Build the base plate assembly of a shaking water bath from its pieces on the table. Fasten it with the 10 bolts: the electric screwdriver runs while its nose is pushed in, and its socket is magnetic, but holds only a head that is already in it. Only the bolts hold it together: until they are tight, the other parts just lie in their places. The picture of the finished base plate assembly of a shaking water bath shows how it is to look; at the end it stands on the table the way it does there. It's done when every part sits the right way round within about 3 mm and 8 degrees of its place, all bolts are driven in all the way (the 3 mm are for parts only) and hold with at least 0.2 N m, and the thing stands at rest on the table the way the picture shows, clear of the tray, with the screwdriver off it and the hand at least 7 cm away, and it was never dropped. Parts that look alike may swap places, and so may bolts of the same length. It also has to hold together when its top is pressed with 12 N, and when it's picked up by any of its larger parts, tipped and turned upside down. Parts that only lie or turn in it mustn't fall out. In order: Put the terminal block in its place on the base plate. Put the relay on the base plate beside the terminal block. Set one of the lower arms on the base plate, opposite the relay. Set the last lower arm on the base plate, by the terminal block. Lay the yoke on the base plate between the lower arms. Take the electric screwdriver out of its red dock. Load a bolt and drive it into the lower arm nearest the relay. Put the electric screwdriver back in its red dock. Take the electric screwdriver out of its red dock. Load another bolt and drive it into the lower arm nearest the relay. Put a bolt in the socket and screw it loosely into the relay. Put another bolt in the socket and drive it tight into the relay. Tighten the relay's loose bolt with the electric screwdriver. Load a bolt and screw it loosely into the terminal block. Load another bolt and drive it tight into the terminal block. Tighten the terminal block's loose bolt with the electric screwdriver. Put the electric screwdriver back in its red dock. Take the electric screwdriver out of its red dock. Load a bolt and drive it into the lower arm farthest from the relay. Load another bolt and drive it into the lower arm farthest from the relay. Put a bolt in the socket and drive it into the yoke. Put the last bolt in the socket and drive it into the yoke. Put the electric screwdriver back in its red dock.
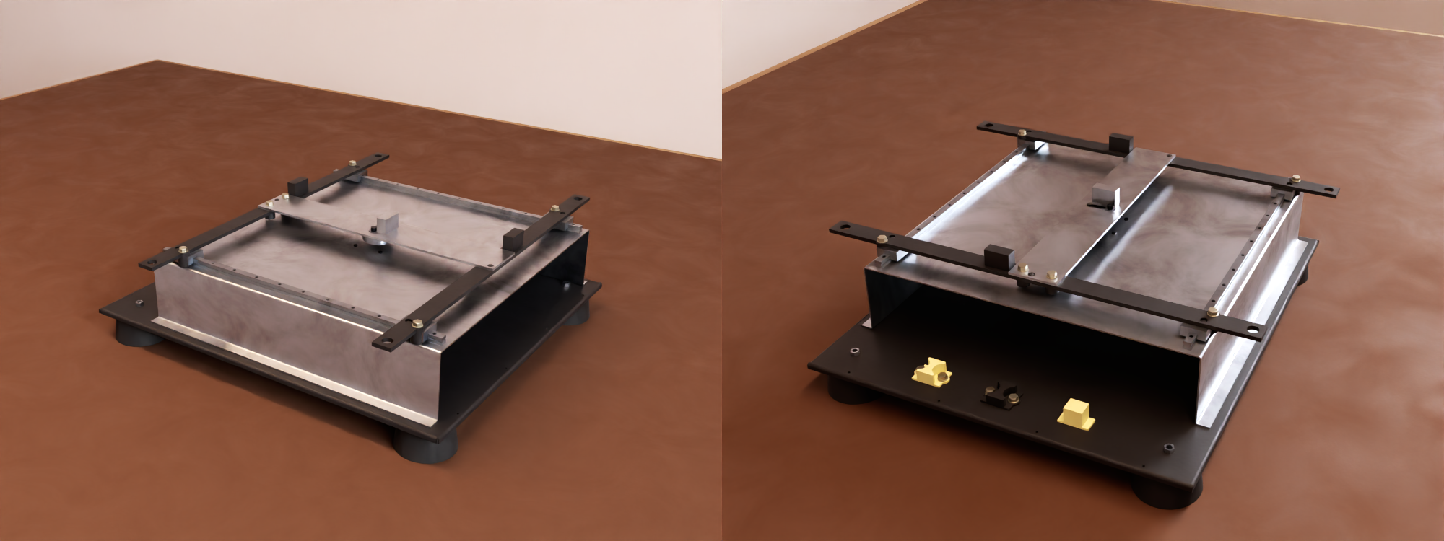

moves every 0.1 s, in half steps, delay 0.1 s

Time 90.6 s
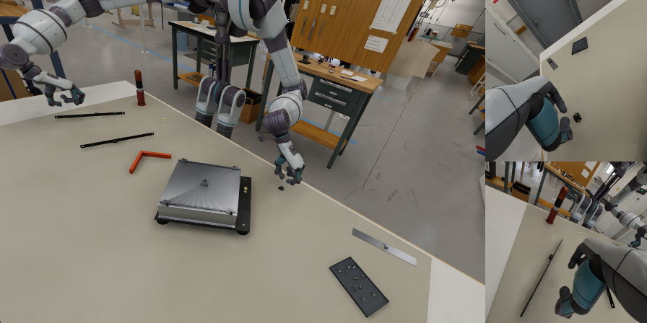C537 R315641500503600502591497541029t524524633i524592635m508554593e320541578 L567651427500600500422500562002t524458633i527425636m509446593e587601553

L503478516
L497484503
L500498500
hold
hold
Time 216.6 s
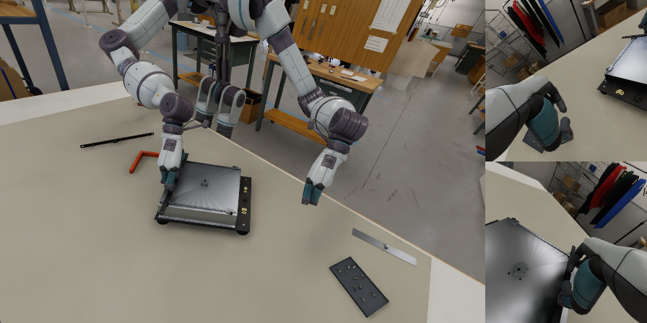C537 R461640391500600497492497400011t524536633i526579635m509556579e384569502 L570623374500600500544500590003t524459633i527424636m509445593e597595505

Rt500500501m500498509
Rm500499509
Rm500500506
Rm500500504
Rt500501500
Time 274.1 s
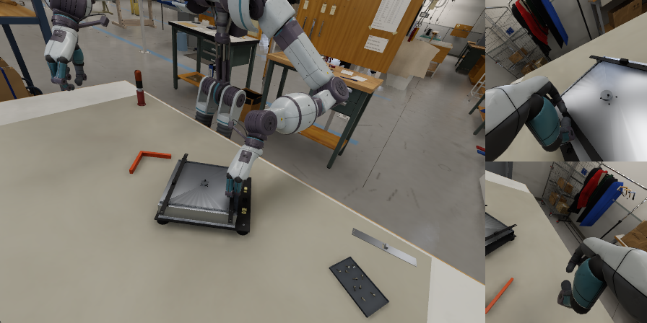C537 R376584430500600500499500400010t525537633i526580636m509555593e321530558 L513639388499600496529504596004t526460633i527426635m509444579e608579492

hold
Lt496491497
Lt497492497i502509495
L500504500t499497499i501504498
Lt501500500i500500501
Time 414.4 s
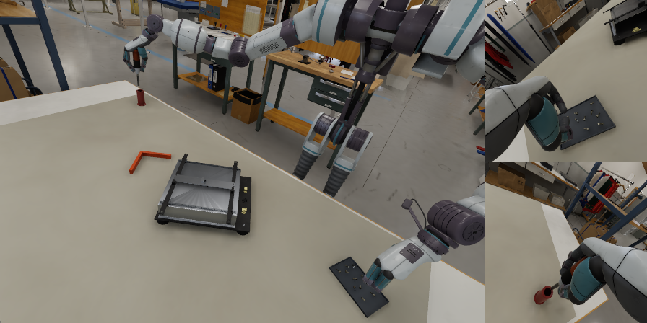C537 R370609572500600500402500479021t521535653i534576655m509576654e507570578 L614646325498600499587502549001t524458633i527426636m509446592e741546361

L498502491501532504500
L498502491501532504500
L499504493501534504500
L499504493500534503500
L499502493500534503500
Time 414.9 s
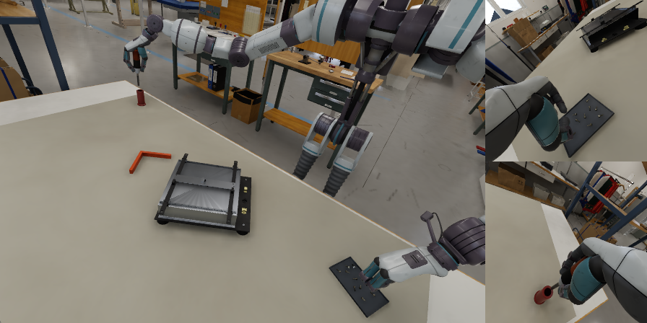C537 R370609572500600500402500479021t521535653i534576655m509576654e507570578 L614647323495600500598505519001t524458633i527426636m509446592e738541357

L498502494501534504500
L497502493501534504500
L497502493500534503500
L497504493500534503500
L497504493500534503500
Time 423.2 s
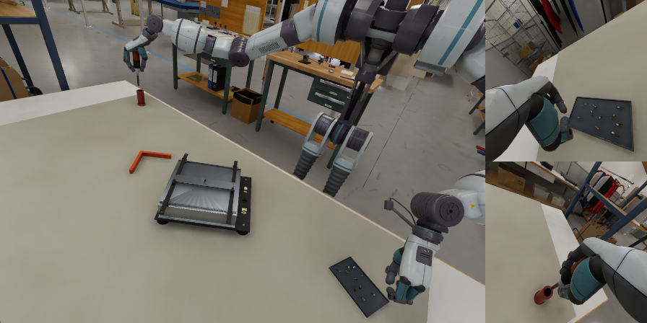C537 R370609572500600500402500479021t522535653i534576655m509576654e507570578 L625648321499600495536505593001t524458633i527426636m509446592e744558369

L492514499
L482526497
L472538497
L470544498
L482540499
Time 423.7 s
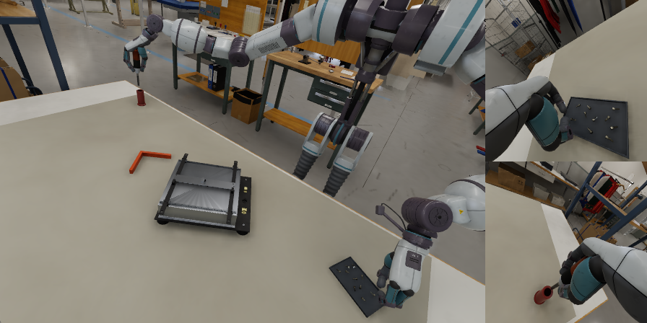C537 R370609572500600500402500479021t522535653i534576655m509576654e507570578 L620655321499600495536505593001t524458633i527426636m509446592e740562369

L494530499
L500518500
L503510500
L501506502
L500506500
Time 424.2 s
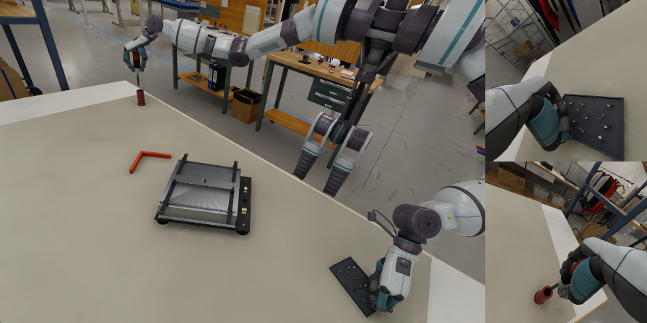C537 R370609572500600500402500479021t522535653i534576655m509576654e507570578 L619661320499600495536505593001t524458633i527426636m509446592e736568370

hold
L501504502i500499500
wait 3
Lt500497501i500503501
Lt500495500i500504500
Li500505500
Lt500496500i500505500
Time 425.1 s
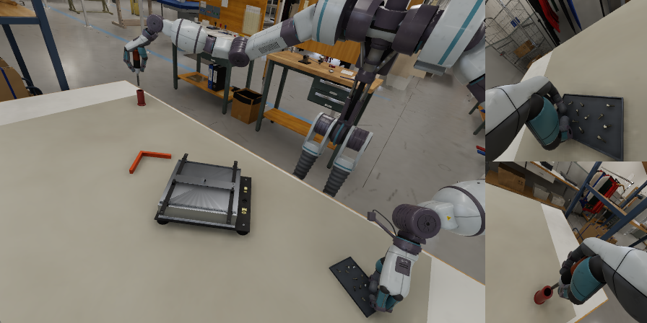C537 R370609572500600500402500479021t522535653i534576655m509576654e507570578 L619661321499600495536505593000t524455633i527428635m509446592e736568370

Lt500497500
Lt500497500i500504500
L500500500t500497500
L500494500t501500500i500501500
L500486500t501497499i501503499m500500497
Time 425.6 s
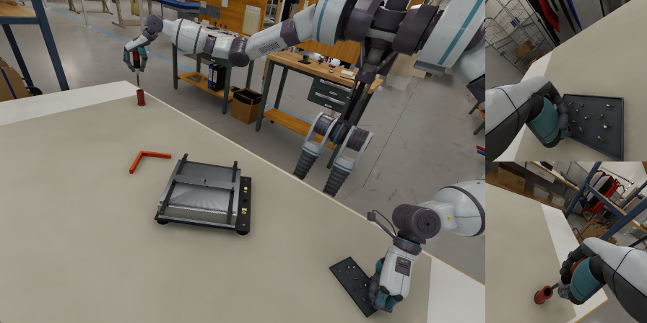C537 R370609572500600500402500479021t522535653i534576655m509576654e507570578 L619661321499600495536505593000t524451633i528434635m509446592e736568370

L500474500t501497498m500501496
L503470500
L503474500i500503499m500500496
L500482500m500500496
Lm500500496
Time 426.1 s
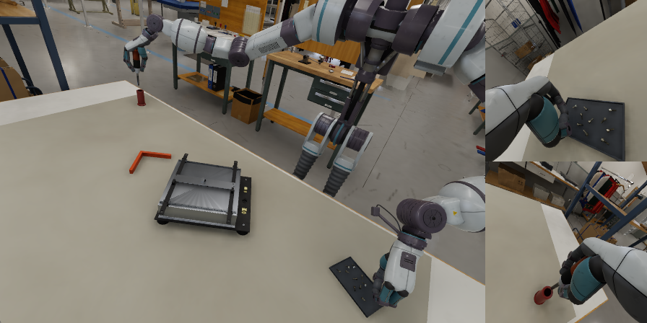C537 R370609572500600500402500479021t522535653i534576655m509576654e507570578 L619656321499600495536505593000t524450633i528434635m509447589e738565369

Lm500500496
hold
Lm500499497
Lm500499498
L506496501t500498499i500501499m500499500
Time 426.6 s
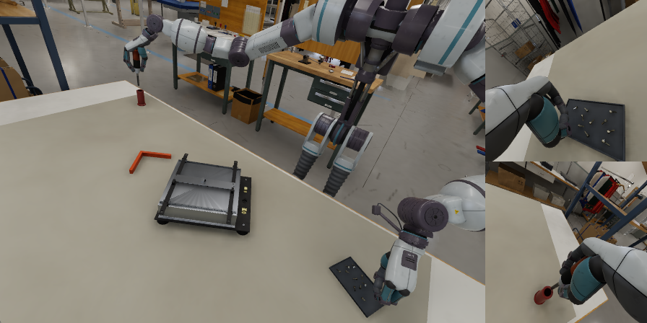C537 R370609572500600500402500479021t522535653i534576655m509576654e507570578 L619654321499600495536505593000t524451633i528435635m509446582e738565369

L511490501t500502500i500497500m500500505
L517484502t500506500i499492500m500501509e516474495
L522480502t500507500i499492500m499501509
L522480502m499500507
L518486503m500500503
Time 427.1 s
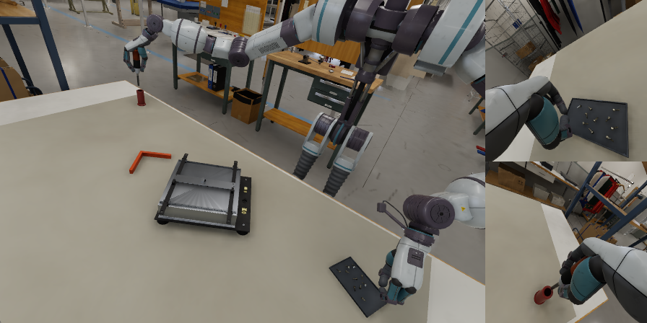C537 R370609572500600500402500479021t522535653i534576655m509576654e507570578 L622651321499600495536506593000t524455633i527428635m509446589e741560368

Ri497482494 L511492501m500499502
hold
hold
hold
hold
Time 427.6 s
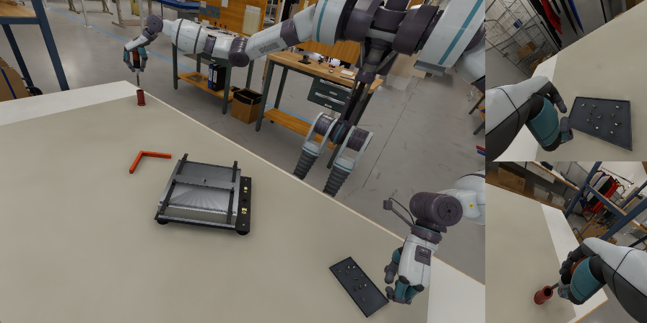C537 R370609572500600500402500479021t522535653i535576655m509576654e507570578 L625649321499600495536505593002t524458633i527426635m508446593e743557369

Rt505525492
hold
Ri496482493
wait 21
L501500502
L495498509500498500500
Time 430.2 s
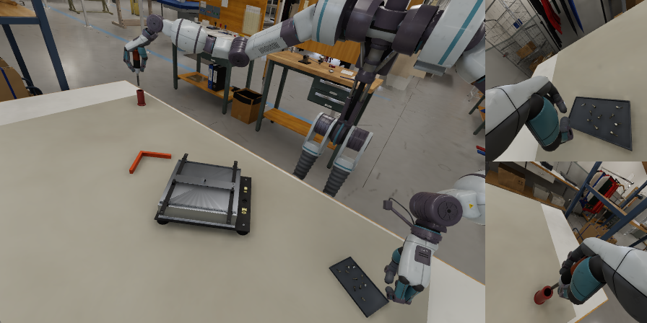C537 R370609572500600500402500479021t522534653i534576655m509576654e507570578 L625649321499600495536505593002t524458633i527426635m508446593e743557368

L488498520501494502500
L480498539503486500500
L474496554502480499500
L469496561502478499500
L468496562502478499500
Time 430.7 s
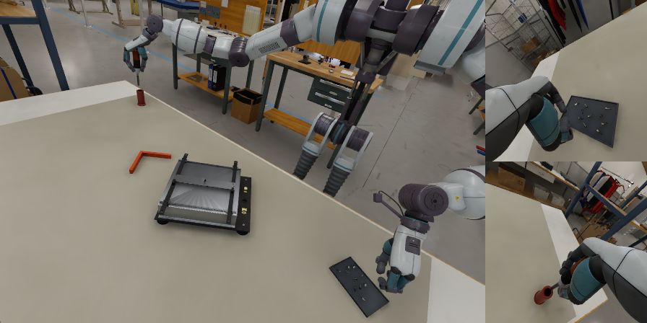C537 R370609572500600500402500479021t522534653i534576655m509576654e507570578 L622648328498600496529504596002t524458633i527426635m508445593e740563370

L473496550502482499500
L482498535502488499500e473530501
L489500519502494499500
hold
hold
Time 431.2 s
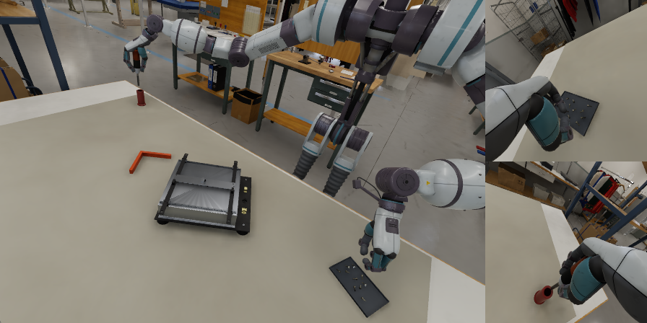C537 R370609572501600500402501479021t522534653i534576655m509576654e507570578 L615647341499600497514503599002t524458633i527426635m508445593e734573371

L501500502
hold
hold
hold
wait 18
L500500497500506500500
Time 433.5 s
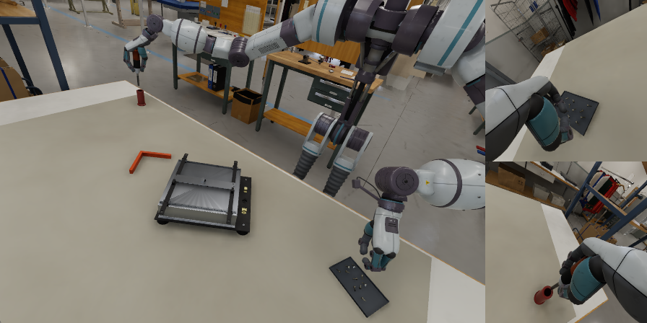C537 R370609572500600500402500479021t522534653i534576655m509576654e507570578 L615647341500600497514503599002t524458633i527426635m508445593e733573371

L499502496500516500500
L498502491500524500500
L500502487500532500500
L500500487498536501500
L498500488500536503500
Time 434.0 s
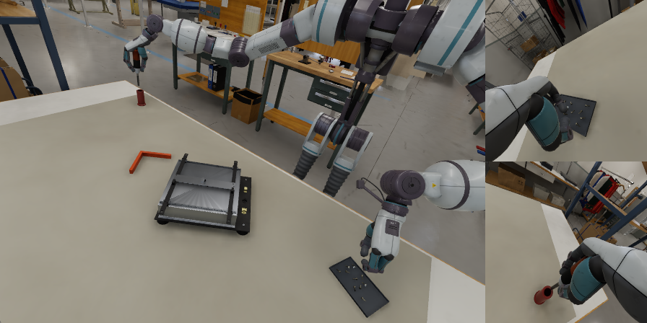C537 R370609572500600500402500479021t522534653i534576655m509576654e507570578 L614648339500600497530503595002t524458633i527426635m508445593e736569370

L497498487501536502500
L499498486501536502500
L499498486500536503500
L500500487501536502500
L498500488503536503500e507460484
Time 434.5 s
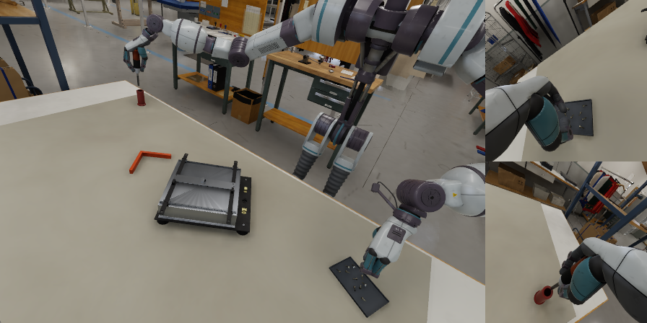C537 R370609572500600500402500479021t522534653i534576655m509576654e507570578 L613648336499600497558503581002t524458633i527426635m508445593e741559368

L499500486501536502500
L499500486501536502500
Rm500495498 L499502486501536502500
L497500487501536502500
L499500486501536502500
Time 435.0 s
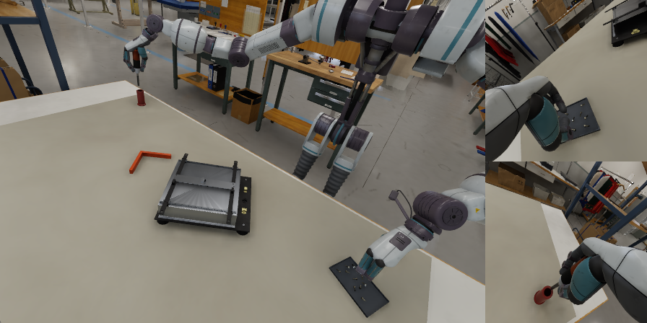C537 R370609572500600500402500479021t522534653i534576655m509576654e507570578 L613648333498600498584503554002t524458633i527426635m508445593e742551363

L500500484501536502500
L499500486501536502500
L499500486501536502500
L499500486501536502500
L499500486501536502500
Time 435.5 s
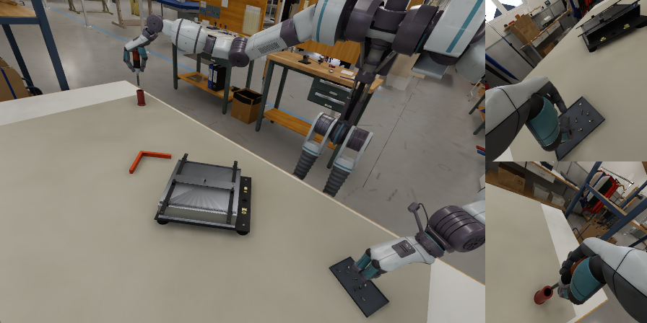C537 R370609572500600500402500479021t522535653i534576655m509576654e507570578 L612648329496600499597504523002t524458633i527426635m508445593e739544358

L497500487503536500500
L497502487503536500500
L497502487501536502500e476508489
L497500487500536500500
L497498487500536500500
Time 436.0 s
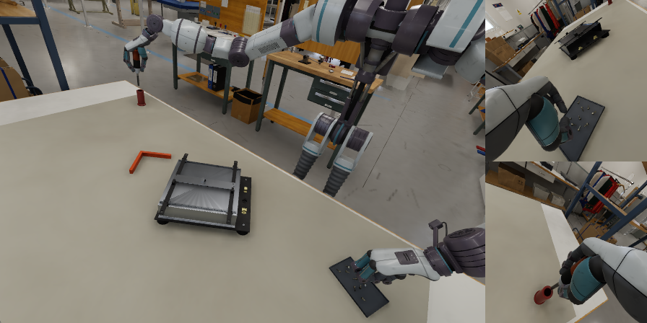C537 R370609572500600500402500479021t522535653i534576655m509576654e507570578 L611649326495600501599505489002t524458633i527426635m508445593e733544355

L498504488502536499500
L497502487500536500500
L496500485500536500500
L496500485500536500500
L497500487500532500500
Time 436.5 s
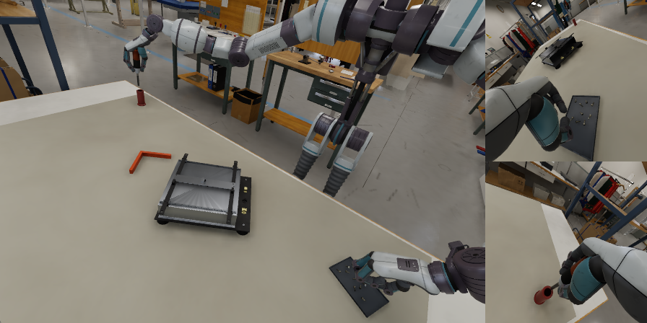C537 R370609572500600500402500479021t522535653i534576655m509576654e507570578 L611648323495600502591505459002t524458633i527426635m508445593e725549352

L500502490500526500500
L499502496502516499500
hold
L499500498499500498500
hold
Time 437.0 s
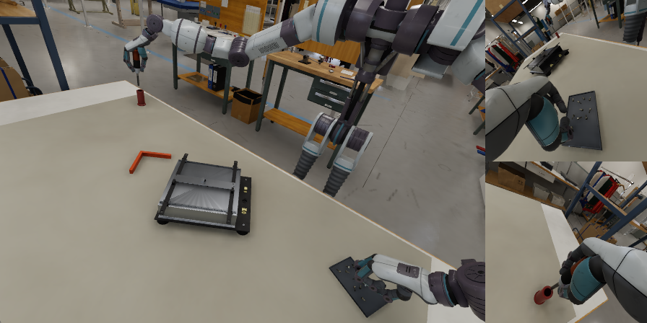C537 R370609572500600500402500479021t522535653i534576655m509576654e507570578 L610649320495600504579506439002t524458633i527426635m508445593e719552350

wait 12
Ri496481493
hold
hold
hold
hold
hold
hold
L501502502
L503510507501496502500
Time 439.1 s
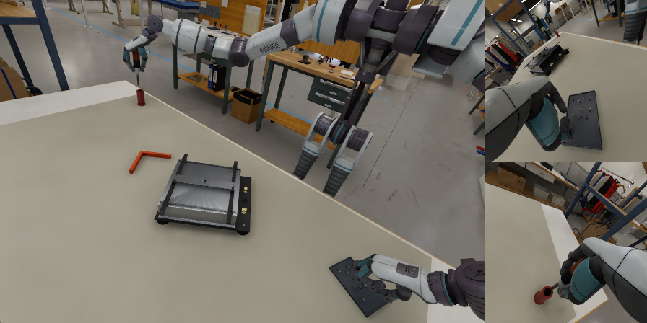C537 R370609572500600500402500479021t522534653i534576655m509576654e507570578 L610649320496600503579505439002t524458633i527426635m508445593e719552350

L506522513503492503500e509502505
L506536521505488506500
Rt504525492 L506544523505484509500
L508544519
L505532509500496503500
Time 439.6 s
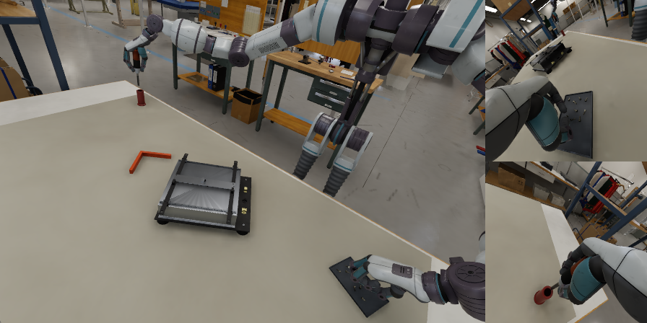C537 R370609572500600500402500479021t522534653i534576655m509576654e507570578 L611656324492599506584510447002t524458633i527426635m508445593e721554353

L501520502
L500512500
L499506498
L500506500
hold
